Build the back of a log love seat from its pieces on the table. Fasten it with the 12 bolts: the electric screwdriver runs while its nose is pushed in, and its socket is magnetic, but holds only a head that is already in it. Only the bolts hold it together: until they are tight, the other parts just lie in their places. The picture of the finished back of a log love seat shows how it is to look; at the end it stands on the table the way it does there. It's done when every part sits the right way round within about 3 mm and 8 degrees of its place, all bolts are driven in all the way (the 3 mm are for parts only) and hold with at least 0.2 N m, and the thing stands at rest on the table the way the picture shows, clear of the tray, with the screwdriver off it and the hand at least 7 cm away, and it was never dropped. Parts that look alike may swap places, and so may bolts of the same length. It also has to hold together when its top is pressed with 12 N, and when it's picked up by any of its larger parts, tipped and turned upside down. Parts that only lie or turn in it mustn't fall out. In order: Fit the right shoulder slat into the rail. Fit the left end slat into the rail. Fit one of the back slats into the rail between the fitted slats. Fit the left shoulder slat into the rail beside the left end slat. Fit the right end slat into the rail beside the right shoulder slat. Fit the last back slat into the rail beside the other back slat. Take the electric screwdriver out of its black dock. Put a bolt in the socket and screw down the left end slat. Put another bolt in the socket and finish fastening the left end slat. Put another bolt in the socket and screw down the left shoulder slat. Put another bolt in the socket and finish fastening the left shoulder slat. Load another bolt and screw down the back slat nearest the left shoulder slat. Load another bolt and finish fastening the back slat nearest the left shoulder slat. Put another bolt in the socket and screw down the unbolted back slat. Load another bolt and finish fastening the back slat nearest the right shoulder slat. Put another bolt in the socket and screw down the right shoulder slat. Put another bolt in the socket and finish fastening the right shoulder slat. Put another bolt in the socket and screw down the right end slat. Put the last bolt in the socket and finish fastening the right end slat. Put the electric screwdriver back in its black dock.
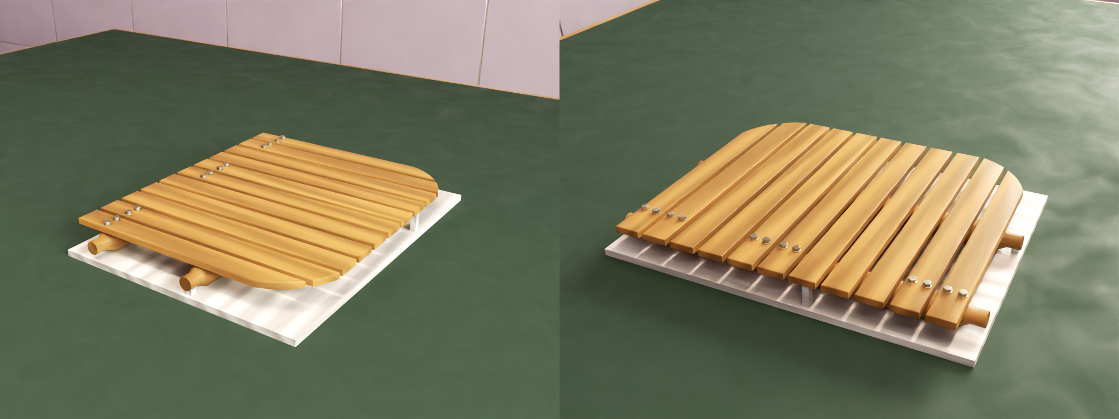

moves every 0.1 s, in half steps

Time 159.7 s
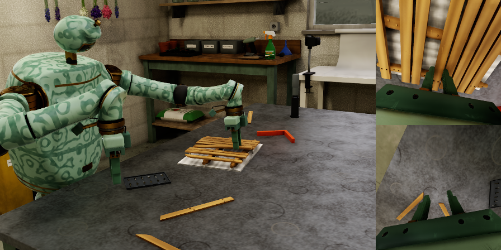C516 R446608506500600500473500596042e378571489 L540632633507600496541500591020e488590687

hold
L499498502500500500493
hold
hold
hold
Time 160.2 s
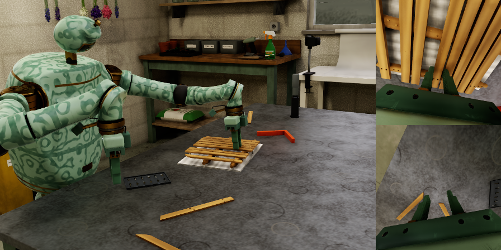C516 R446608506500600500473500596042e378571489 L540632633507600496541500591022e488590688

L498500499500500500505
hold
hold
L499498502
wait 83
R500500500
R508502502498498499500 L500488500
